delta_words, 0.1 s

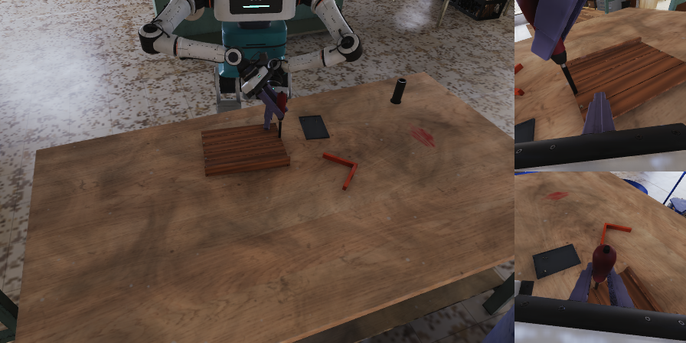R 93 783 1099, 65 69 -31, -43 0 -90, 29. L 41 888 1151, -16 52 -84, -98 -1 18, 0. Base. Camera 1693, 0 70 71, 100 0 0

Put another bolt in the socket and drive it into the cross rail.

R left 1 down 7 tipaway 0 close 28 L right 1 down 3 tipaway 0 open 4 B500500500
